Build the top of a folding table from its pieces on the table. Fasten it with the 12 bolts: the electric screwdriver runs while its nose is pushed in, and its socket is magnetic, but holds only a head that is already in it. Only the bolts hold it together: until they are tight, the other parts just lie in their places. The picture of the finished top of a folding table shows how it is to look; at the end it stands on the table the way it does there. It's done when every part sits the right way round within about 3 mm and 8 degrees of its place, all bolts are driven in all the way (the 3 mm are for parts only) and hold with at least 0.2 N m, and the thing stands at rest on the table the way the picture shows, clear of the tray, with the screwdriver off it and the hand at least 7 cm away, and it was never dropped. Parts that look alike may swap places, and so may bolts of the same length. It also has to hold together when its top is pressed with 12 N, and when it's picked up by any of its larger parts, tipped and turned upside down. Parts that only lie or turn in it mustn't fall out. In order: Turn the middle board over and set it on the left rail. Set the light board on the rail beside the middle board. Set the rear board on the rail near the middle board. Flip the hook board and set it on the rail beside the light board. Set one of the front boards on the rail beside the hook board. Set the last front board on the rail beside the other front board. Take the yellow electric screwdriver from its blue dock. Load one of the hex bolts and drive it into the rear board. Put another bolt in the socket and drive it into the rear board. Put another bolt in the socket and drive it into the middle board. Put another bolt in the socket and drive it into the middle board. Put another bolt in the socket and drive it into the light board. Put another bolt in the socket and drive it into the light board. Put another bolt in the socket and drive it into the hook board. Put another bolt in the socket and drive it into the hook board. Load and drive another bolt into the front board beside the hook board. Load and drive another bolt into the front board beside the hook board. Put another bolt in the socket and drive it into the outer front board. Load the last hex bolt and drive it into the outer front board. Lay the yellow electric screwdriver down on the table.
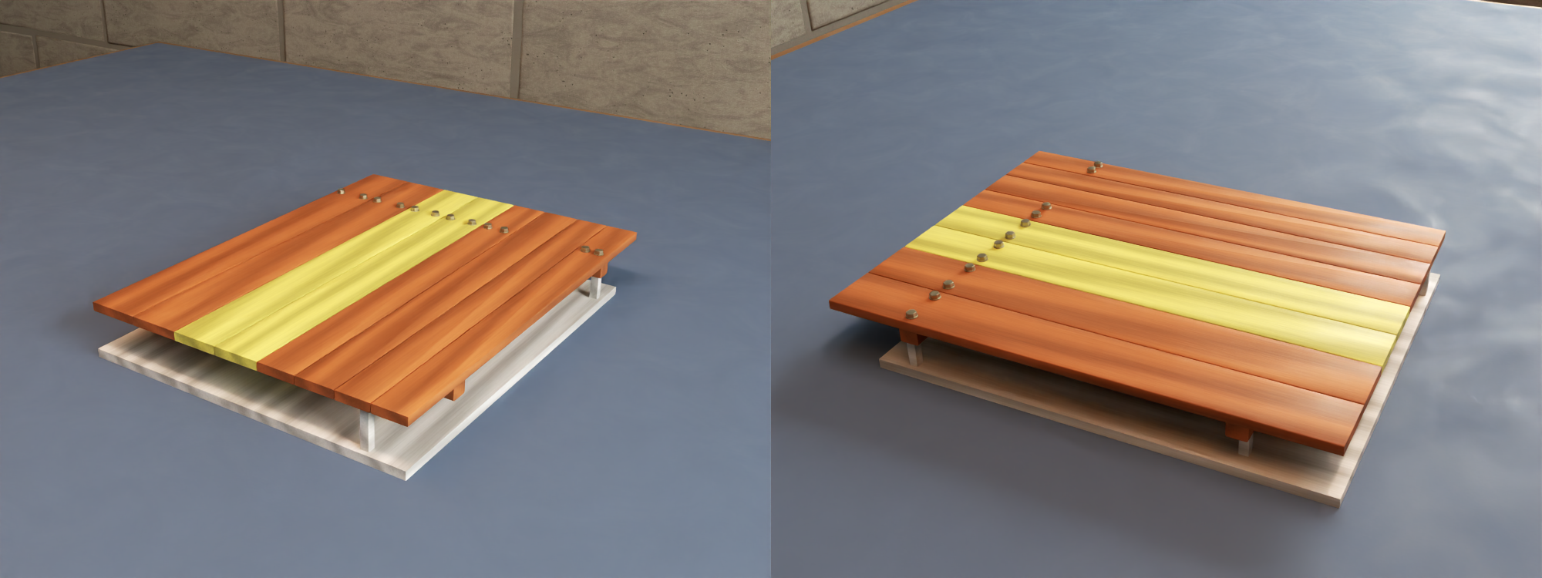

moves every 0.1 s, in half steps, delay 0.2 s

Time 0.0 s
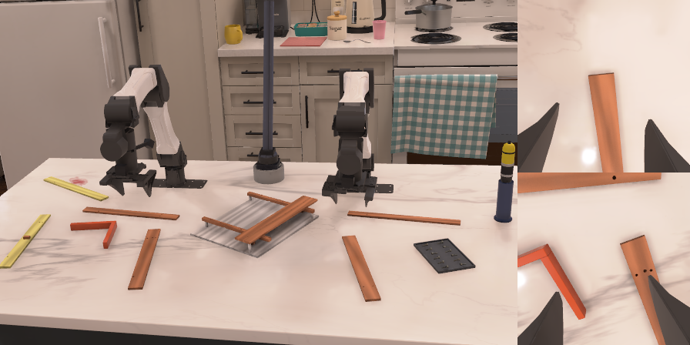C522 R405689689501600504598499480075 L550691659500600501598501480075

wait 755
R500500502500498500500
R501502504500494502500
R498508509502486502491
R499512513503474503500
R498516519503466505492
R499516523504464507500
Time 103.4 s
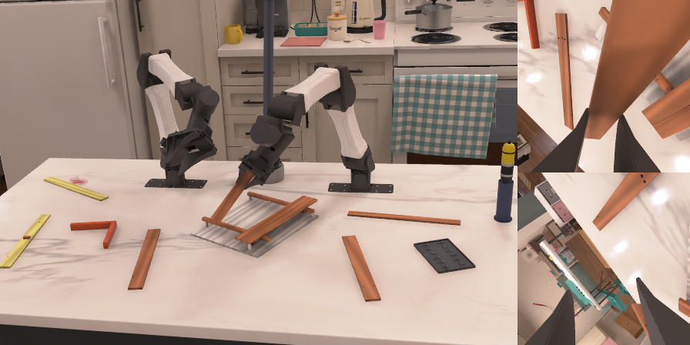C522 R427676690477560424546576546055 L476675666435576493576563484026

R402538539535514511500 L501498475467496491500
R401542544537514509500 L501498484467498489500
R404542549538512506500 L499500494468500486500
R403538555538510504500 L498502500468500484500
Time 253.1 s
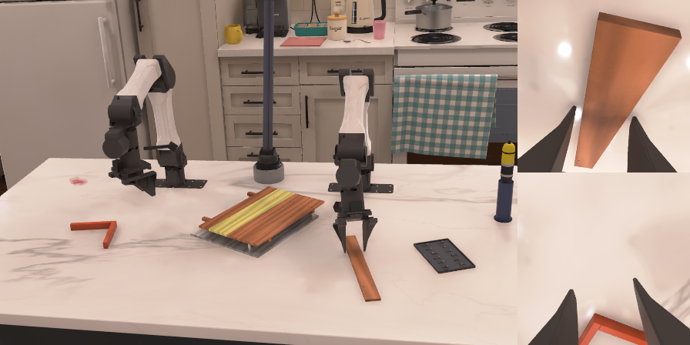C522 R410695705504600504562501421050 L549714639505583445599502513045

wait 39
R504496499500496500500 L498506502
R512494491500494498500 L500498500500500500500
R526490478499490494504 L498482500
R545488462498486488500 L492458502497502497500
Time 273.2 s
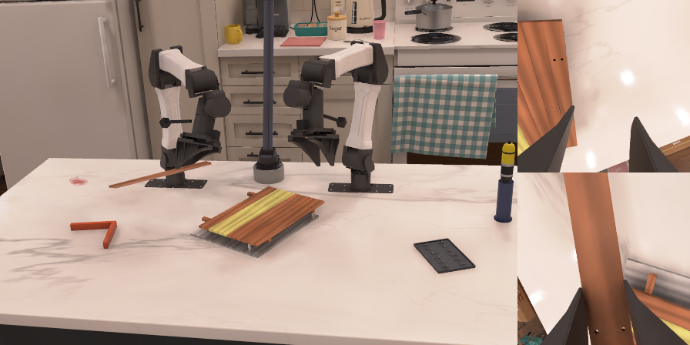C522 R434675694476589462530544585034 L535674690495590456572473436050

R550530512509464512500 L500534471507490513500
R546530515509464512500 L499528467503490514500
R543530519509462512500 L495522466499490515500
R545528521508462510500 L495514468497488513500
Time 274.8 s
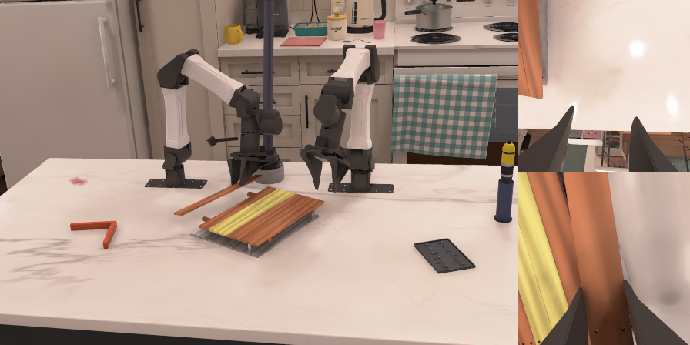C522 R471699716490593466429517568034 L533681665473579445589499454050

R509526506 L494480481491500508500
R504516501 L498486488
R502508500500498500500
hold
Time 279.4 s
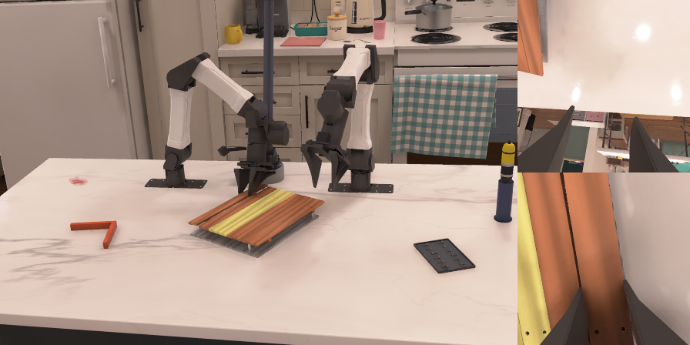C522 R475707718486593466421510561034 L532677660468574440589502455050

hold
hold
hold
R503498497
hold
hold
hold
hold
hold
hold
hold
hold
hold
hold
hold
hold
hold
hold
hold
hold
hold
hold
R503498495498500500500
R503498493498500498500
R505498495498500498500
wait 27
R505498493
hold
R505498493
hold
hold
hold
hold
hold
hold
hold
hold
hold
hold
hold
hold
hold
hold
hold
hold
hold
hold
hold
hold
hold
hold
hold
R505498493498500498515
R505498493498500498507
hold
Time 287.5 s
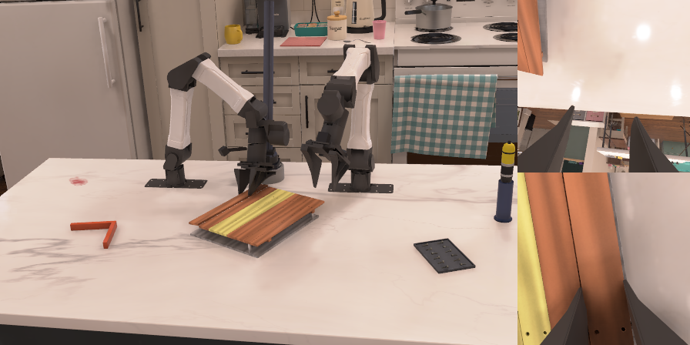C522 R475707717486593466421510561034 L532677660468574440589502455050

R503498495498500498500
hold
hold
hold
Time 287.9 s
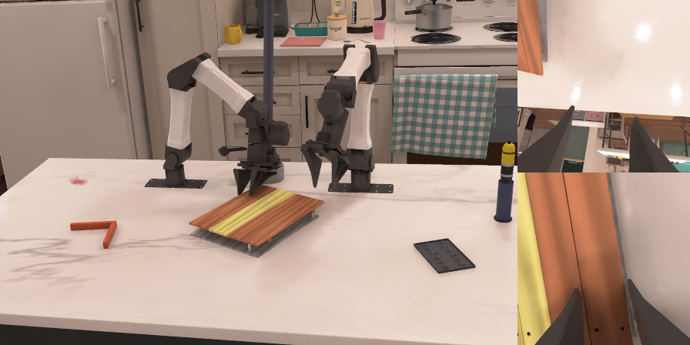C522 R475707717487593466421511561041 L532677660468574440589502455050

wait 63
L499498496498500500503
R502492498 L503500495500500500500
R500484498 L510504492501502496489
R491474494500506498500 L521508485502504489500
R482468492502512498500 L532512479501506485493
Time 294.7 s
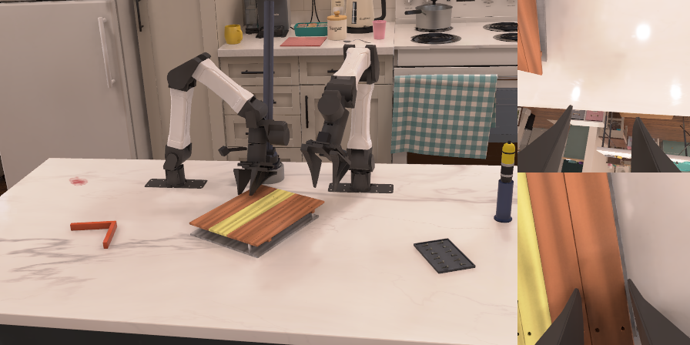C522 R475707717486593466421511561041 L532677660469574440589501455049

R468472486503524495500 L540518477502508481500
R455482481505532493500 L543522481504508479494
R444488479504538491500 L545524480506508478500
R443490481504540491500 L547524482508508480494
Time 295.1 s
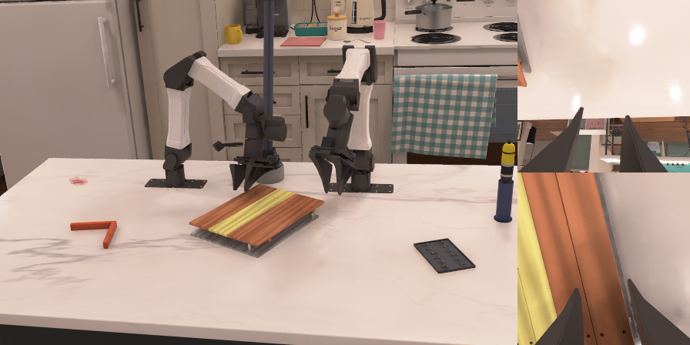C522 R470702715484594469429511569041 L539680656474578442587492450030

R444492487504540491500 L548522484508510480500
R445496491507538492500 L550522485508510480494
R448498495506538491500 L548522486508510480500
R446500497504540491500 L548522486508510482495
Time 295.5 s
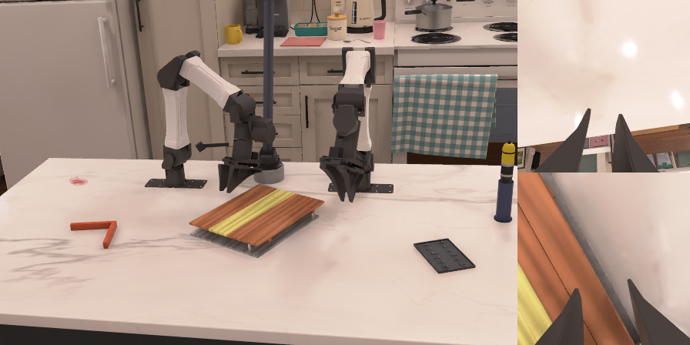C522 R460701711482595476450512586041 L548685653481583447581483445018

R447500501505540493500 L548520486508510482500
R447500501505540493500 L550518487508510482500
R446498505505538493500 L549520490511512483500
R449496509504538491500 L549522492513512483500
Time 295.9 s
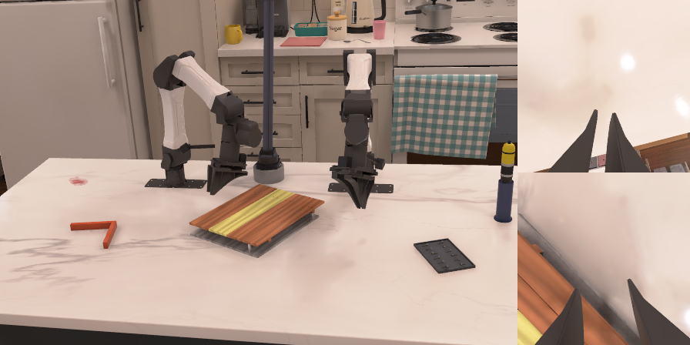C522 R450701710482597484475511596041 L557689650489587453575476438012

R451494510504540491500 L549522490513512483500
R455492510504540491500 L549522490511512485503
R455494512505540493500 L549522490512514487500
R458494513503540493500 L549522492514514487496
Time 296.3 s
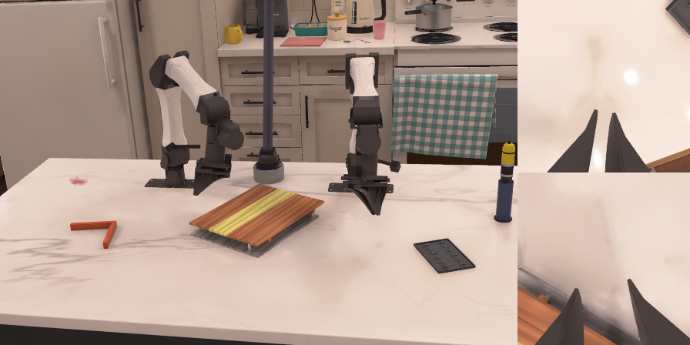C522 R440700711484598491502510600041 L566693648495592460566474430014

R458494515502538491500 L550522495514514487500
R459494517502538491500 L551524499514514487500
R459496517502540491500 L551524501516514488500
R463496518505540493500 L551522501516514488500
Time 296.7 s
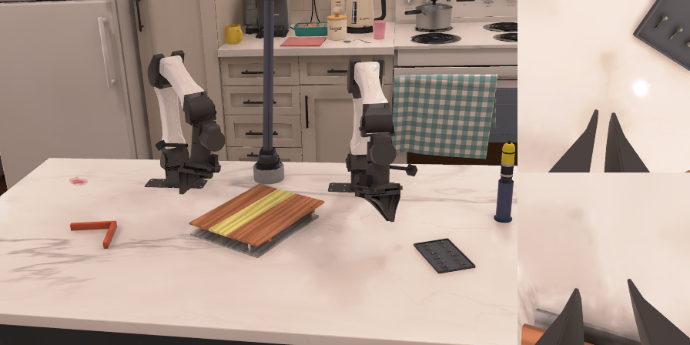C522 R432699713486599496526507596041 L575697646499594467558474423011

R463494520505540493500 L551520501514514491500
R466492522502540491500 L552522503514516491500
R470492521500538492500 L550524504515516493500
R474494520502538491500 L548526504517516494500
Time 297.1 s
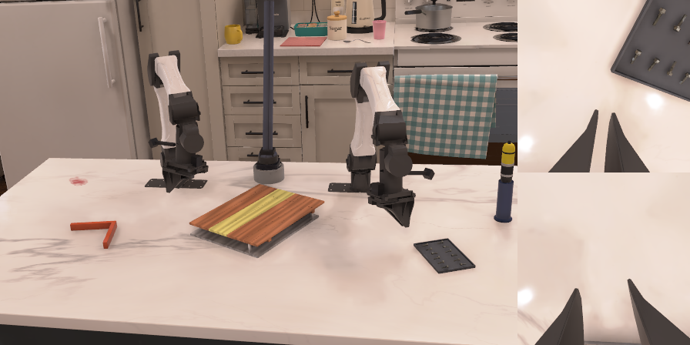C522 R424698716491600502554503584041 L586702647503597477547478414011

R474494522504538491500 L546528505517516494500
R474492522502540491500 L546528506517516494500
R474492522503540493500 L547526508516516497500
R476492521503538493500 L545524509516514497500
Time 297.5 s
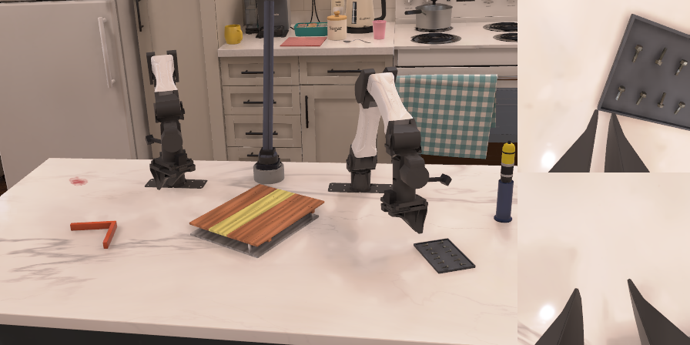C522 R418697720498600505574499567041 L595707647505599487536486408011

R483494518503528493500 L534520507512512498500
R490494512499518496500 L521514504508508500500
R496496509500510498500 L511506504
hold
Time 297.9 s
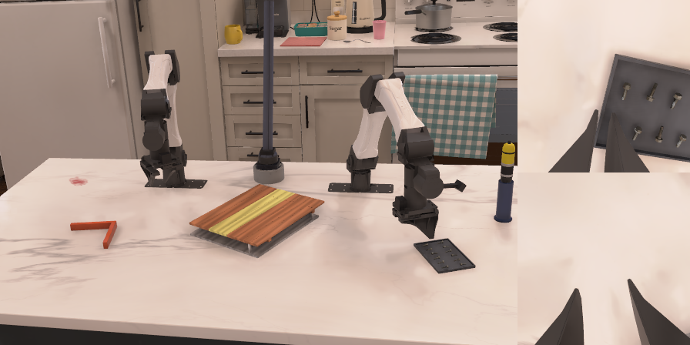C522 R414695723503600505587495549041 L602711649506600495527493404011

L502502502502500500500
hold
L504502501502500500500
hold
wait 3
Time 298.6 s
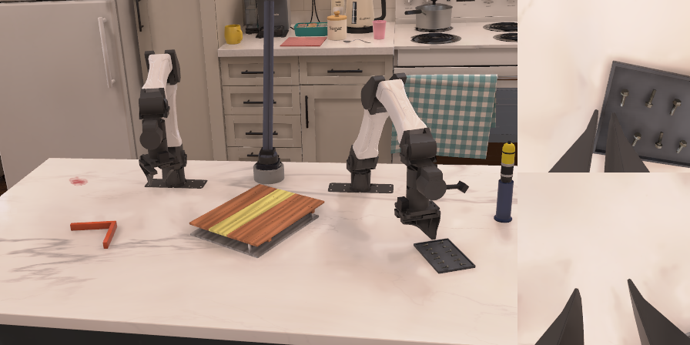C522 R413695723503600505588495547041 L603712649506600496526494404011

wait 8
L500506502
L497512503
L497518505
L495522503
L494520501
hold
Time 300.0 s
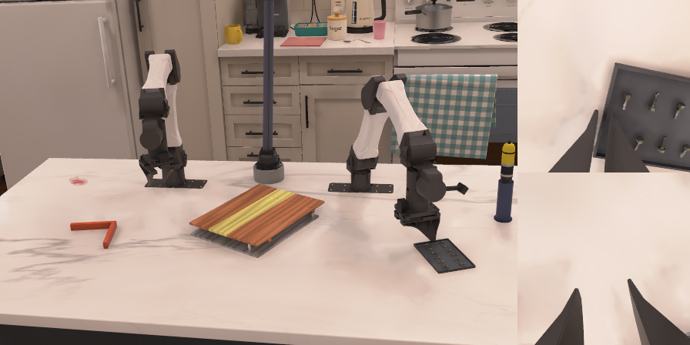C522 R413695723503600505588495547041 L603713649506600496526495404011

L498508502
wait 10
L497508503500500502489
hold
hold
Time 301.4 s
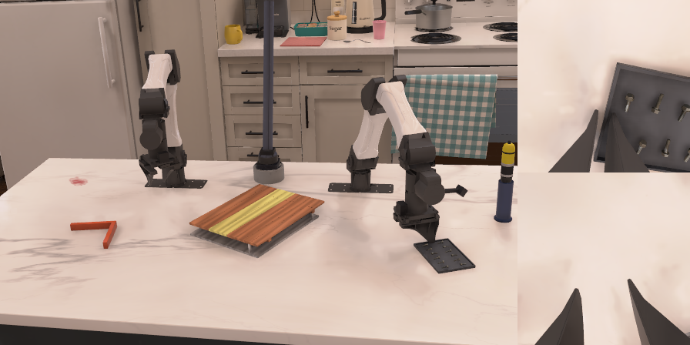C522 R413695723503600505588495546041 L602714649506600496527495404010

hold
hold
L497508505
hold
L495508503502502502500
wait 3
L492508518509500502500
L486510542519498504500
L483508563526496507500
L479502586532496507500
L476500599537496509500
L473502602537496509500
L471504604
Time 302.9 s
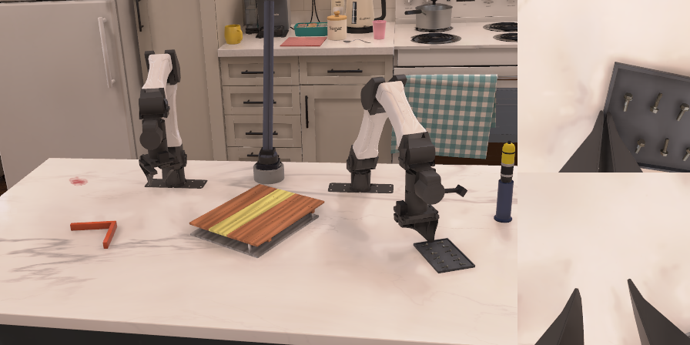C522 R413695723503600505588495546041 L602714650506600497527495404003

L473504606
L474506608
L472506610
L475506595535496509500
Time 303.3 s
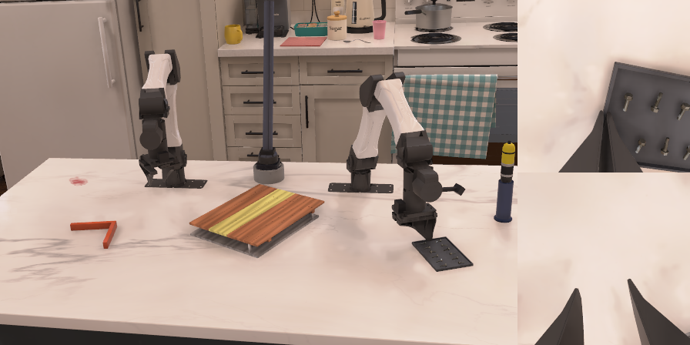C522 R413695723503600505588495546041 L601714652506600495526494404003

L482506569526498507500
L487506544519498504500
L491504524511500502500
L493504516506500501500
L493504516
hold
hold
L493502516506500501500
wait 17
L495502513504500501514
L497500507502500500508
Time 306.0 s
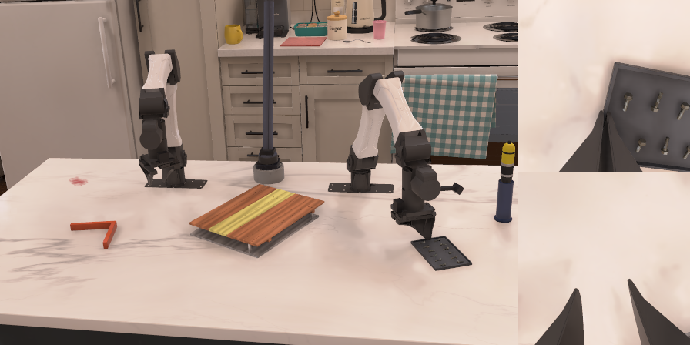C522 R413695723503600505588495546041 L601714652506600493526492404003

L499500504500500500500
L498500502
hold
hold
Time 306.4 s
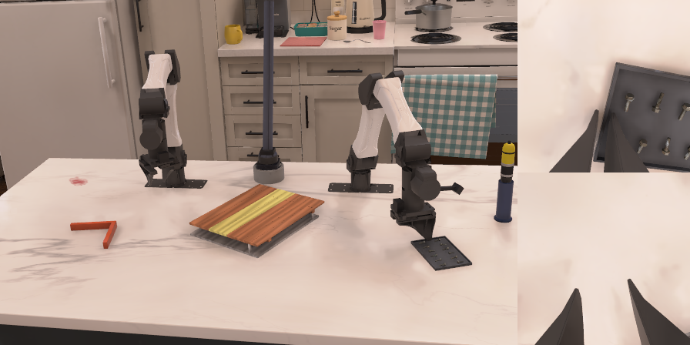C522 R413695723503600505588495546041 L601714652506600493526491404011

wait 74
L498496502
L498490500
L502476498496498501508
L518452496489490504500
L525434495481484506513
L534426497477478509500
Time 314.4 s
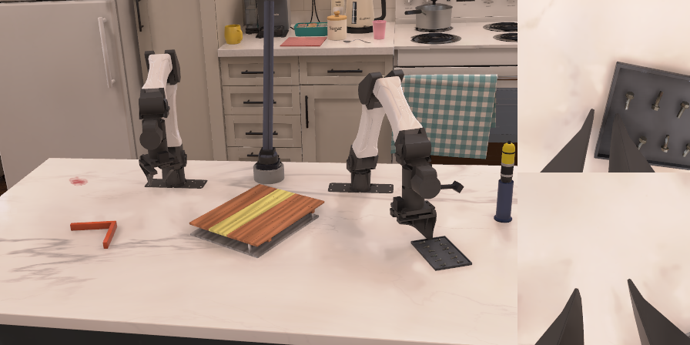C522 R413695723503600505588495546041 L602712653506600492527491404019

L536428505475474509511
L537430512476472511500
L539430520476470511511
L538434525476470513500
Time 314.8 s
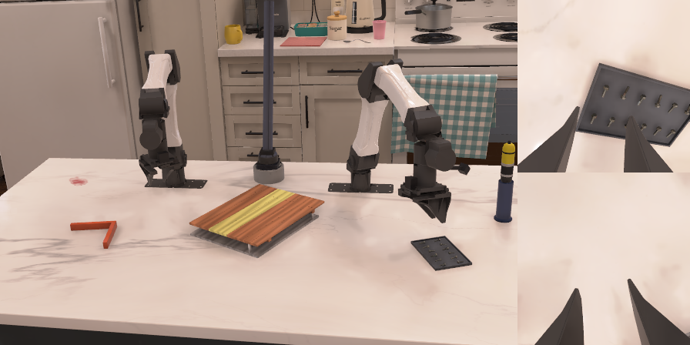C522 R413695723503600505588495546041 L608699652503597478542479412042

L536436525476470513507
L536434525476470511500
L536432525474470512500
L537434529474470512500
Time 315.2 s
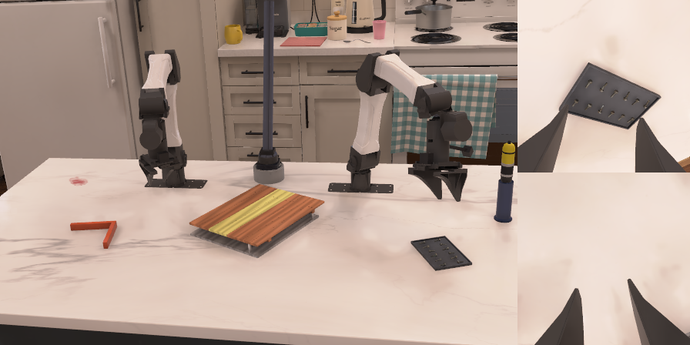C522 R413695723503600505588495546041 L615688657500594465559472424060

L538434533476470511500
L536434535476470511500
L534434534474472512500
L534436536474472512500
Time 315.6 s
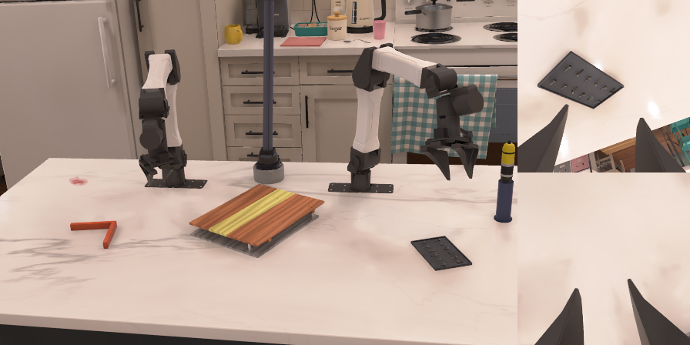C522 R413695723503600505588495546041 L624675663503586449576465446060

L537438537474472512500
L541440538474472512500
L543442540474472512500
L545444539474472512500
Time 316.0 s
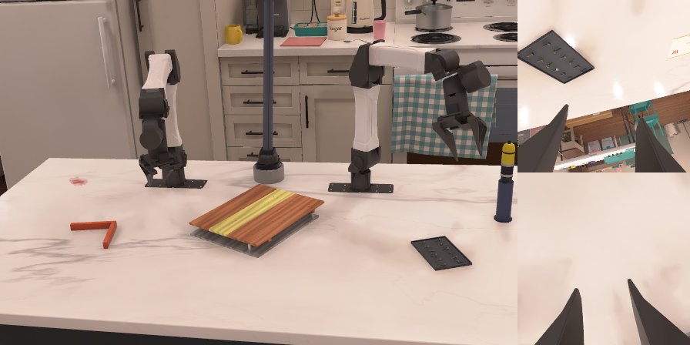C522 R413695723503600505588495546041 L631663670507576436588464468060

L547452539474472514500
L551462536474474514500
L555472535475474516500
L560486532475476518500
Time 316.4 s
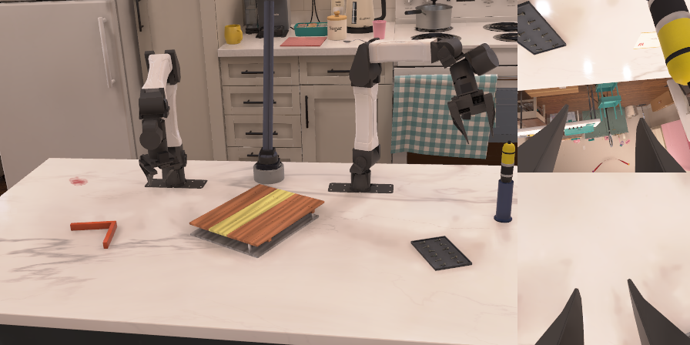C522 R413695723503600505588495546041 L640654678514566426595470491060

L561504528476478521500
L556524525479480525500
L547538521483482526500
L535546509489486523500
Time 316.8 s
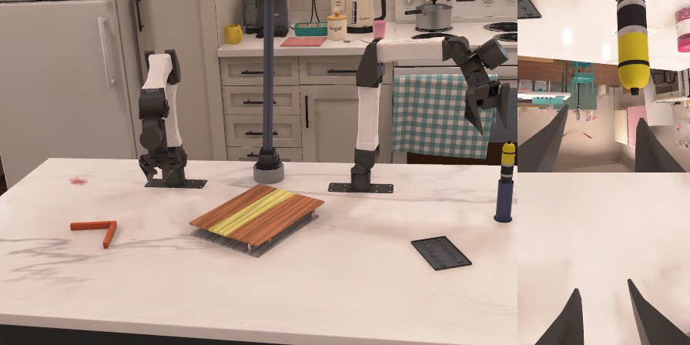C522 R413695723503600505588495546041 L652653684518555418598483510060

L522544497494490518500
L512532489
L506518491499498504500
hold
